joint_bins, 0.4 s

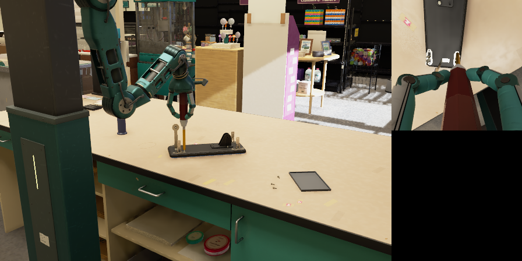R joints 14 3 126 22 -94 152, 421 -45 171, 2 -1 -100, -93 -37 -1, 24, tips 0 -19 151, 21 12 151, -15 9 151. Torso joints 728. Base. Camera -717 -969 543, 76 58 -28, 60 -80 -1

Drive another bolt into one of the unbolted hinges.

128 127 125 128 132 127 14 128 128 128 128 128 128 128 128 128 128 128 128 128
